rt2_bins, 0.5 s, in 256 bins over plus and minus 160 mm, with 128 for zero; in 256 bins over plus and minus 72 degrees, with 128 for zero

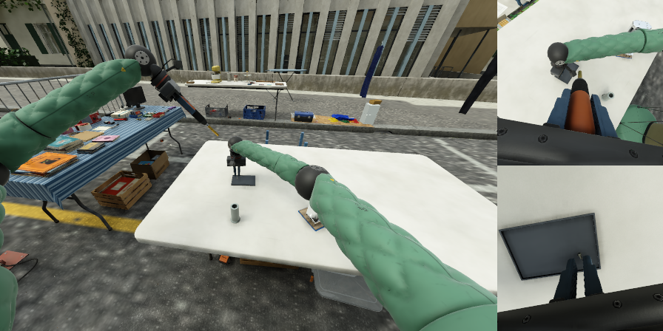R 961 205 40, 0 0 -100, -17 99 0, 11. L 794 343 478, 26 -55 -79, -90 -43 0, 29. Base. Camera 154 20 668, 82 11 -56, 14 -99 0

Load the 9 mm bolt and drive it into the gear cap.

0 137 130 127 128 127 132 233 128 128 128 128 128 128 255 128 128 128
